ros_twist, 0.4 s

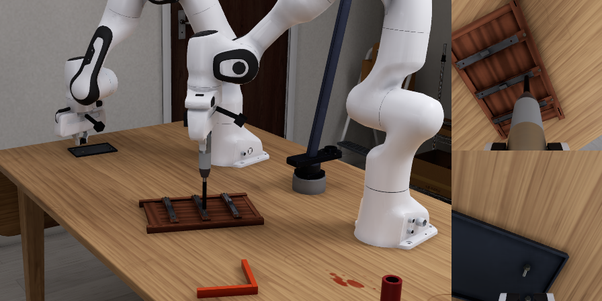R 441 -673 46, 0 1 -100, 95 31 0, 11. L 401 43 222, -1 1 -100, 71 71 0, 32. Camera 1359 1529 774, -54 -78 -31, -83 56 2

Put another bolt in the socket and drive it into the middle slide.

right_twist: {linear: {x: -0.002, y: -0.009, z: -0.013}, angular: {x: 0.00, y: 0.00, z: -0.44}}
right_gripper: {position: 0.011}
left_twist: {linear: {x: 0.000, y: 0.000, z: 0.000}, angular: {x: 0.00, y: 0.00, z: 0.00}}
left_gripper: {position: 0.000}
